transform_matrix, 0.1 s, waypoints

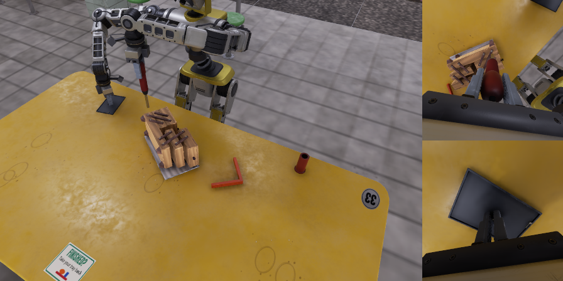R 334 -376 15, 0 0 -100, 55 84 0, 6. L 421 -31 362, 1 -2 -100, -94 -34 -1, 34. Base. Camera 1148 668 1008, -60 -32 -73, -47 88 0
right matrix: -0.838 0.546 0.001 0.334 0.546 0.838 0.003 -0.376 0.001 0.003 -1.000 0.015; gripper: 0.006
left matrix: 0.341 -0.940 0.014 0.421 -0.940 -0.341 -0.017 -0.031 0.020 -0.007 -1.000 0.362; gripper: 0.034
base: 0.000 0.000 0.000

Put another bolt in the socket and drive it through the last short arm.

right matrix: -0.841 0.542 0.006 0.334 0.542 0.841 -0.004 -0.377 -0.007 0.000 -1.000 0.015; gripper: 0.011
left matrix: 0.340 -0.941 0.007 0.389 -0.940 -0.340 -0.009 -0.058 0.011 -0.003 -1.000 0.376; gripper: 0.000
